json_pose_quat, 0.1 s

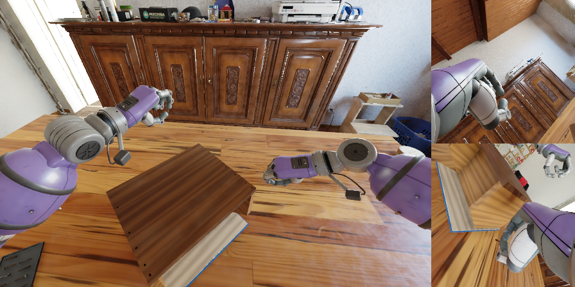R 517 -124 137, 25 26 -93, -5 96 26, 0, tips 18 38 105, 19 51 107, 6 43 70, -10 40 63. L 578 189 332, 75 -27 -60, -50 37 -78, 2, tips 17 -35 106, 18 -59 108, 7 -44 74, -10 -40 66. Base. Head 7 39. Camera 171 10 564, 77 9 -64, 12 -99 0
{"right": {"position": [0.517, -0.124, 0.137], "rotation": [0.131, -0.010, 0.983, 0.132], "gripper": 0.000, "thumb": [0.018, 0.038, 0.105], "index": [0.019, 0.051, 0.107], "middle": [0.006, 0.043, 0.070], "ring": [-0.010, 0.040, 0.063]}, "left": {"position": [0.578, 0.189, 0.332], "rotation": [0.290, -0.445, 0.776, -0.339], "gripper": 0.002, "thumb": [0.017, -0.035, 0.106], "index": [0.018, -0.059, 0.108], "middle": [0.007, -0.044, 0.074], "ring": [-0.010, -0.040, 0.066]}, "base": [0.000, 0.000, 0.000], "head": [0.117, 0.689]}

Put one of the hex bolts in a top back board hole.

{"right": {"position": [0.511, -0.123, 0.160], "rotation": [0.189, -0.046, 0.969, 0.155], "thumb": [0.018, 0.039, 0.105], "index": [0.019, 0.050, 0.107]}, "left": {"position": [0.584, 0.151, 0.335], "rotation": [0.329, -0.382, 0.793, -0.341], "gripper": 0.001, "index": [0.018, -0.058, 0.108], "ring": [-0.010, -0.041, 0.065]}}
